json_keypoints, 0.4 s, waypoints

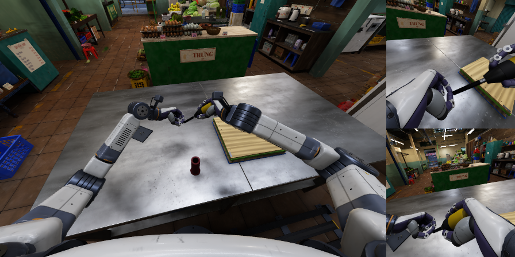R 555 -33 227, 26 67 -69, 96 -23 14, 27, tips 15 24 124, 24 65 125, 6 66 125, -10 43 56, -22 42 51. L 583 47 130, -24 -70 -67, -97 23 10, 0, tips 17 -43 105, 19 -53 108, 7 -44 68, -10 -42 61, -21 -40 55. Base. Head 0 48. Camera 129 0 596, 67 0 -74, 0 -100 0
{"right": {"points": [524.0, -113.7, 310.4, 533.0, -27.5, 224.2, 577.9, -38.3, 230.6], "thumb": [15.4, 23.8, 124.2], "index": [24.3, 64.6, 125.3], "middle": [6.4, 66.2, 125.3], "ring": [-10.1, 43.3, 55.8], "little": [-21.6, 41.7, 51.1]}, "left": {"points": [612.5, 131.3, 210.4, 573.8, 49.3, 131.1, 593.1, 44.6, 129.0], "thumb": [17.0, -42.9, 105.3], "index": [19.0, -52.9, 107.7], "middle": [6.9, -43.8, 68.2], "ring": [-10.3, -41.6, 61.2], "little": [-21.0, -40.0, 55.3]}, "base": [0.0, 0.0, 0.000], "head": [0.001, 0.837]}

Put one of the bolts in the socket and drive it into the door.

{"right": {"points": [523.8, -111.6, 308.5, 540.2, -27.0, 223.5, 570.7, -34.5, 227.9], "thumb": [20.3, 53.8, 113.2], "index": [22.3, 53.1, 122.1], "middle": [5.4, 55.1, 121.2], "ring": [-10.2, 43.6, 55.6], "little": [-20.9, 40.8, 51.8]}, "left": {"points": [611.2, 129.0, 212.6, 572.5, 47.0, 133.4, 592.1, 42.3, 131.3], "thumb": [18.0, -44.9, 104.3], "index": [20.0, -48.9, 105.7], "middle": [6.8, -43.9, 67.6], "ring": [-10.3, -41.6, 60.3], "little": [-20.6, -40.1, 55.4]}, "base": [0.1, -0.3, 0.000]}
